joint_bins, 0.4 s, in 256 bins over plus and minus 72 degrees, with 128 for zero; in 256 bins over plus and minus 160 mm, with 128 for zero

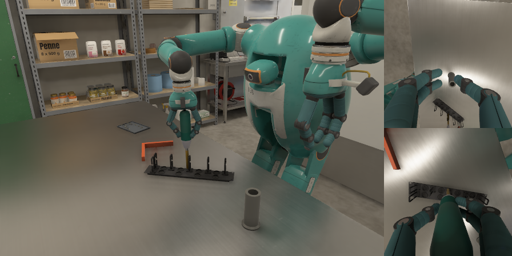R joints 89 36 -73 92 -93 87 104, 454 -27 906, -3 2 -100, -87 50 4, 26, tips 0 -22 144, 12 21 146, -12 22 146. L joints 69 93 -47 99 -80 97 26, 424 433 1041, 0 0 -100, 100 0 0, 22, tips 0 20 145, 12 -19 147, -12 -18 146. Torso joints 474. Base. Camera 883 732 1259, -48 -80 -36, -85 52 -2

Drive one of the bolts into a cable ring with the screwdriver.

128 128 128 128 128 128 128 24 128 128 128 128 128 128 128 128 128 128 128 128 128 128 128 128 44 128 128 128 128 128 128 128 128 128 128 128 128 128
